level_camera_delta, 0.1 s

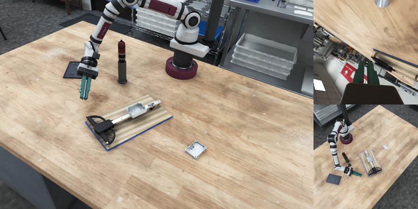R -248 623 743, 3 41 -91, 89 40 20, 6. Camera 1448, 5 66 75, 100 -8 0

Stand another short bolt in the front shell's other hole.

R513496458489520464497
